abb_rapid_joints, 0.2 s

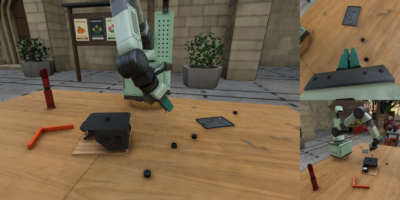R joints -1 53 15 102 25 55 36, 364 169 133, -50 44 -75, 68 74 -2, 8. Camera 934 229 353, -92 -21 -32, -22 97 0
MoveAbsJ [-0.7,53.1,15.5,102.3,24.9,54.6,35.8], vmax, fine, tool0;
g_MoveTo 8.2;

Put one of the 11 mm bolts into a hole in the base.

MoveAbsJ [6.6,56.7,15.4,96.5,27.1,63.5,34.3], vmax, fine, tool0;
g_MoveTo 0.0;
